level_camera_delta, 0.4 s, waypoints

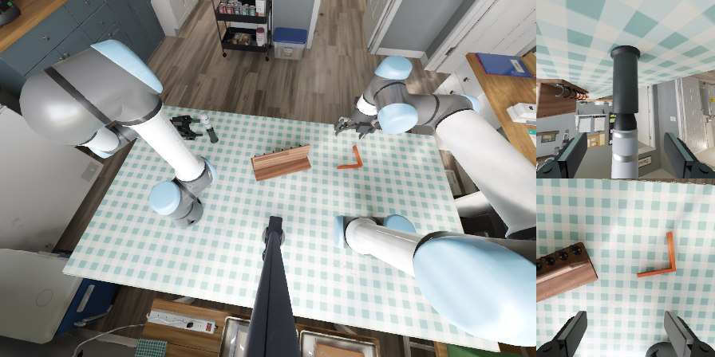R 329 580 465, 0 100 3, 100 0 -10, 85. L -351 718 625, 88 34 33, -35 0 94, 85. Camera 842, 0 91 42, 100 0 0

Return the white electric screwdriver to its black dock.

R500500500499500500500 L475500492500500500500
